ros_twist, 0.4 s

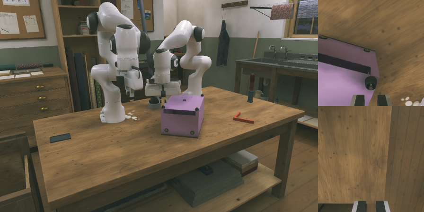R 611 -461 330, 0 0 -100, 100 0 0, 13. L 457 -199 209, 0 0 -100, -50 -87 0, 17. Camera 1519 -845 592, -82 48 -32, 51 86 -3

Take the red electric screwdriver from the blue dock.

right_twist: {linear: {x: 0.000, y: 0.000, z: 0.000}, angular: {x: 0.00, y: 0.00, z: 0.00}}
right_gripper: {position: 0.013}
left_twist: {linear: {x: 0.001, y: 0.002, z: 0.019}, angular: {x: 0.00, y: 0.00, z: 0.00}}
left_gripper: {position: 0.017}
